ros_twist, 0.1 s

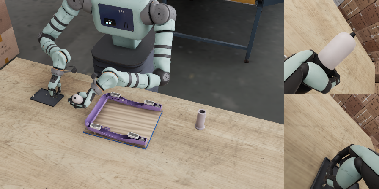R 441 -195 34, -1 3 -100, 99 -16 -1, 0, tips 15 34 90, 17 44 91, 5 38 53. L 585 -5 178, 34 -93 -10, -66 -31 68, 0, tips 13 -31 102, 17 -37 103, 4 -36 101. Base. Camera 1477 688 1132, -71 -28 -64, -37 93 1

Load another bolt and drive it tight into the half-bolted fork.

right_twist: {linear: {x: 0.002, y: 0.040, z: -0.005}, angular: {x: 0.04, y: -0.06, z: 0.69}}
right_gripper: {position: 0.000}
right_thumb: {thumb_x: 0.000, thumb_y: 0.000, thumb_z: 0.000}
right_index: {index_x: 0.000, index_y: 0.000, index_z: 0.000}
right_middle: {middle_x: 0.000, middle_y: 0.000, middle_z: 0.000}
left_twist: {linear: {x: 0.036, y: -0.075, z: -0.085}, angular: {x: -0.16, y: 0.39, z: -0.11}}
left_gripper: {position: 0.000}
left_thumb: {thumb_x: 0.000, thumb_y: 0.000, thumb_z: 0.000}
left_index: {index_x: 0.000, index_y: 0.000, index_z: 0.000}
left_middle: {middle_x: 0.000, middle_y: 0.000, middle_z: 0.000}
cmd_vel: {linear: {x: 0.000, y: 0.000}, angular: {z: 0.00}}
